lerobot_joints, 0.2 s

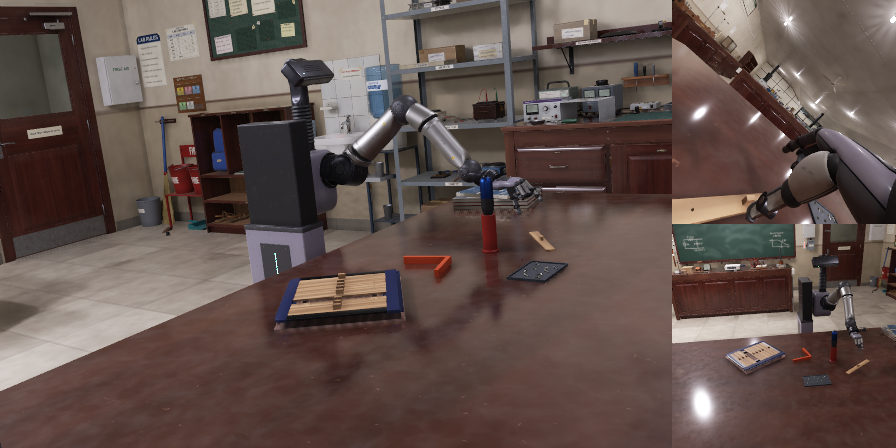R joints -14 138 95 95 5 25 16, 109 -763 103, 7 -52 -85, -15 -85 50, 50, tips 13 -4 105, 13 79 106, 5 37 62, -9 34 55. Torso joints 602. Base. Camera -1803 -1595 526, 76 62 -20, 61 -79 -11
{"j1.pos": -14.0, "j2.pos": 138.2, "j3.pos": 95.5, "j4.pos": 95.1, "j5.pos": 5.2, "j6.pos": 24.7, "j7.pos": 15.5, "grip.pos": 62, "thumb_x.pos": 13.1, "thumb_y.pos": -4.1, "thumb_z.pos": 105.1, "index_x.pos": 12.8, "index_y.pos": 79.5, "index_z.pos": 106.2, "middle_x.pos": 5.2, "middle_y.pos": 36.9, "middle_z.pos": 62.2, "ring_x.pos": -8.6, "ring_y.pos": 33.5, "ring_z.pos": 55.2, "t1.pos": 602.2, "forward.pos": 0.0, "left.pos": 0.0, "turn_left.pos": 0.0}

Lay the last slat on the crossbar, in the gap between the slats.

{"j1.pos": -6.3, "j2.pos": 136.3, "j3.pos": 92.8, "j4.pos": 88.9, "j5.pos": -6.3, "j6.pos": 14.7, "j7.pos": 12.4, "grip.pos": 13, "thumb_x.pos": 14.1, "thumb_y.pos": 25.9, "thumb_z.pos": 106.2, "index_x.pos": 14.8, "index_y.pos": 48.5, "index_z.pos": 104.2, "middle_x.pos": 5.2, "middle_y.pos": 36.9, "middle_z.pos": 59.6, "ring_x.pos": -8.6, "ring_y.pos": 33.5, "ring_z.pos": 52.9, "t1.pos": 602.2, "forward.pos": 0.0, "left.pos": 0.0, "turn_left.pos": 0.0}
